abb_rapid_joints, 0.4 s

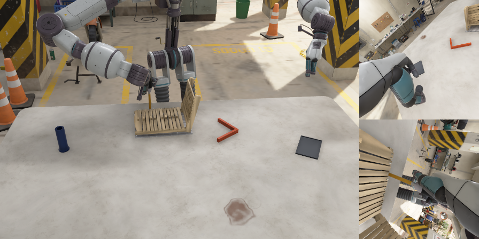R joints 26 72 -52 121 -61 84 -9, 256 -212 161, -12 89 -45, -95 -23 -20, 0, tips 86 117 97, 31 58 100, 7 49 86. L joints 68 78 -74 104 97 -44 -27, 603 418 234, 0 0 -100, -71 70 0, 16, tips 24 -33 133, 26 -84 135, 9 -55 93. Torso joints 561. Base. Camera 1711 -815 966, -75 37 -54, 44 90 0
T_ROB_R: MoveAbsJ [26.0,72.1,-51.7,121.4,-61.2,84.0,-9.0], vmax, fine, tool0;
T_ROB_R: g_MoveTo 0.0;
T_ROB_R: Set_thumb [86.1,116.6,97.4];
T_ROB_R: Set_index [31.4,57.7,100.4];
T_ROB_R: Set_middle [6.6,48.8,86.5];
T_ROB_L: MoveAbsJ [68.0,77.6,-73.8,103.5,96.6,-43.8,-27.1], vmax, fine, tool0;
T_ROB_L: g_MoveTo 16.0;
T_ROB_L: Set_thumb [24.0,-32.9,133.4];
T_ROB_L: Set_index [25.6,-84.0,135.2];
T_ROB_L: Set_middle [8.9,-54.5,92.8];
Set_torso [561.0];
Set_base [0.0,0.0,0.0];

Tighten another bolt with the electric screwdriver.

T_ROB_R: MoveAbsJ [26.0,71.8,-51.8,121.2,-61.7,84.0,-8.8], vmax, fine, tool0;
T_ROB_R: Set_thumb [83.3,117.6,98.3];
T_ROB_R: Set_index [31.3,57.6,95.8];
T_ROB_R: Set_middle [7.4,51.1,80.9];
T_ROB_L: g_MoveTo 15.7;
T_ROB_L: Set_thumb [23.9,-32.8,133.4];
T_ROB_L: Set_index [25.7,-84.1,135.2];
T_ROB_L: Set_middle [8.9,-54.5,92.9];
Set_base [0.1,0.0,0.0];
